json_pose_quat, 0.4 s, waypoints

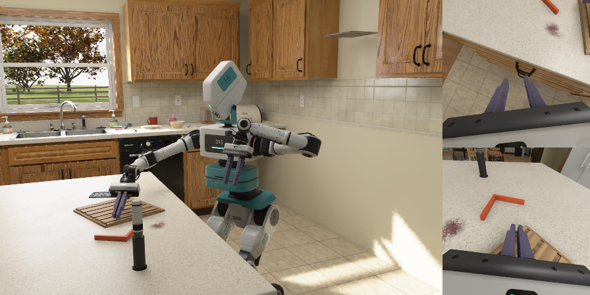R 753 -93 45, 71 45 -54, 53 -85 0, 6. L 419 268 171, 42 0 -91, 0 -100 0, 40. Base. Camera 1758 1255 594, -78 -60 -16, -61 79 -1
{"right": {"position": [0.753, -0.093, 0.045], "rotation": [0.133, -0.844, -0.240, -0.461], "gripper": 0.006}, "left": {"position": [0.419, 0.268, 0.171], "rotation": [0.000, 0.976, -0.002, 0.217], "gripper": 0.040}, "base": [0.000, 0.000, 0.000]}

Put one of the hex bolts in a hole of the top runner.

{"right": {"position": [0.754, -0.091, 0.042], "rotation": [0.134, -0.843, -0.240, -0.463], "gripper": 0.000}}
